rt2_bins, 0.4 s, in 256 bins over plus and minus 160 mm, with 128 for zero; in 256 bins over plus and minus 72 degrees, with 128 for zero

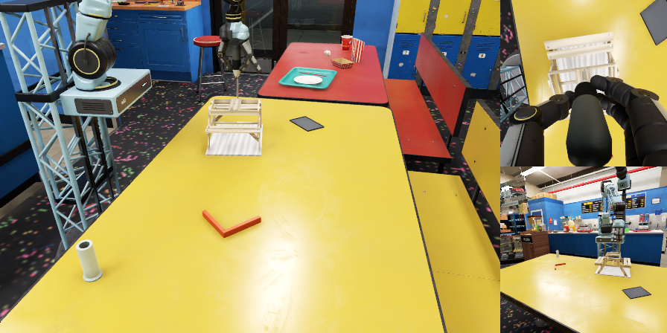R 545 227 310, 1 1 -100, 100 -9 1, 24, tips 0 -22 175, 30 18 177, 0 25 177, -30 105 172. Base. Camera 826 -1326 729, -12 86 -49, 99 14 -1

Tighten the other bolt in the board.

0 129 133 127 128 127 128 240 128 128 128 128 128 128 128 128 128 128 128 128 128 128 128
